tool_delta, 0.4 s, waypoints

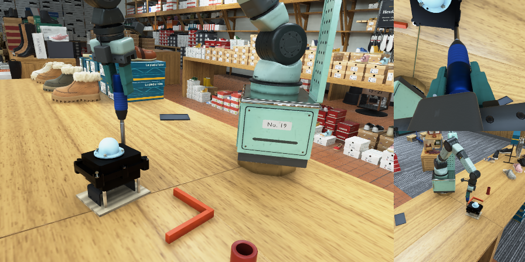R -188 128 697, 9 98 20, -91 0 42, 34. Camera 389, 1 32 95, 100 -4 0

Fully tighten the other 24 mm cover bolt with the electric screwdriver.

R501500503500501500490
